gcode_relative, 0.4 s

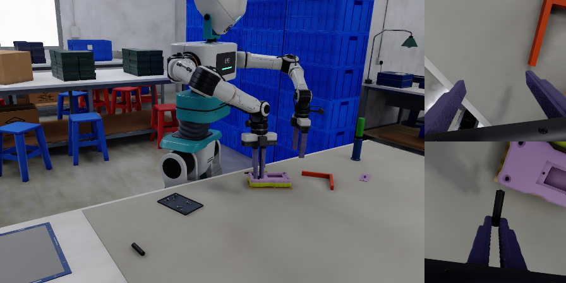R 403 -232 845, 9 -12 -99, 76 65 -1, 13. L 469 129 847, 0 0 -100, 50 -87 0, 102. Base. Camera 813 -1496 1401, -42 86 -31, 90 44 3

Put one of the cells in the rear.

T1 G91 G1 X23.8 Y70.7 Z1.2 A-3.2 B-3.4 C39.2 S9.9
